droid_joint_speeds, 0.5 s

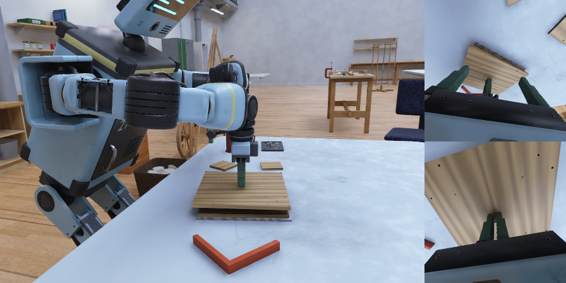R joints 120 26 -99 102 -93 81 -115, 484 -87 57, -1 0 -100, -19 98 0, 7. L joints 112 36 -78 129 78 -80 30, 415 53 147, 18 -33 -93, 88 47 0, 110. Torso joints 354. Base. Camera 674 -906 385, -31 92 -24, 95 30 -4

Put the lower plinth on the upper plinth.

[-0.03, -0.01, -0.02, 0.01, -0.07, -0.04, 0.01, 1.00, 0.00, 0.00, 0.00, 0.00, 0.00, 0.00, 0.00, 0.00, 0.000, 0.000, 0.000, 0.000]
